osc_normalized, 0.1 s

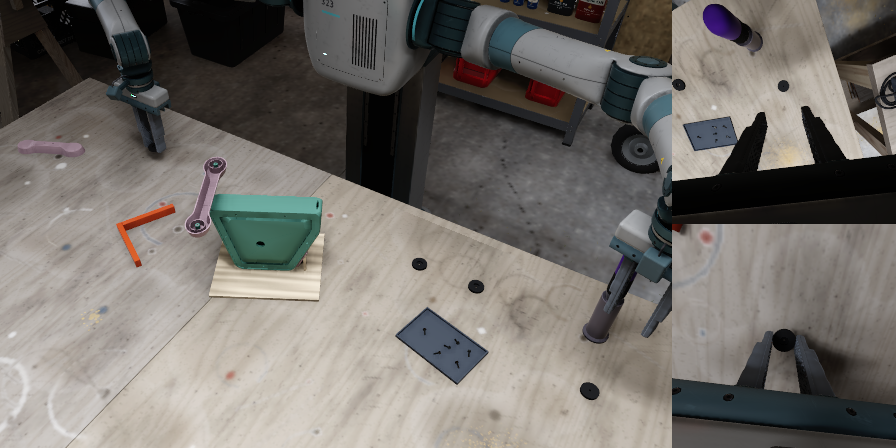R 457 -362 51, 0 0 -100, 0 -100 0, 31. L 551 749 230, 0 0 -100, 26 97 0, 50. Base. Camera 1269 665 976, -61 -37 -70, -53 85 0

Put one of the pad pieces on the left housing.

[0.073, 0.107, 0.059, 0.000, 0.000, 0.000, 1.00, 0.003, 0.001, -0.103, 0.000, 0.000, 0.000, 0.22, 0.000, 0.000, 0.000]
